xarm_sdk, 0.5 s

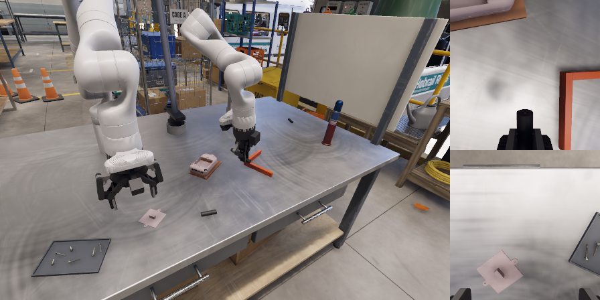R 580 -331 142, 0 0 -100, 0 -100 0, 85. L 502 73 112, -11 22 -97, -33 91 24, 13. Camera 1053 -381 554, -71 47 -52, 52 85 6
right.set_servo_cartesian([580.4, -330.8, 142.1, -179.9, 0.1, -0.1])
right.set_gripper_position(850)
left.set_servo_cartesian([501.8, 72.7, 112.2, 165.9, -1.7, -159.6])
left.set_gripper_position(129)

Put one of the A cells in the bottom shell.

right.set_servo_cartesian([580.4, -330.7, 142.1, -179.9, 0.1, -0.1])
left.set_servo_cartesian([474.8, 49.7, 112.0, 163.1, -2.1, -138.8])
left.set_gripper_position(73)
